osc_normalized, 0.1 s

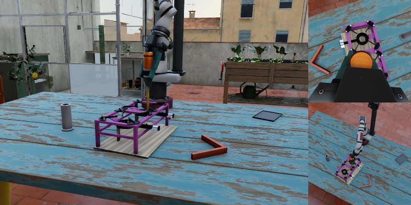R 463 78 239, 40 -20 -89, -44 -90 1, 35. Camera 1343 339 364, -94 -25 -24, -26 97 1

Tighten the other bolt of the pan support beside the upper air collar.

[0.002, 0.000, -0.006, 0.000, 0.000, 0.000, 0.38]
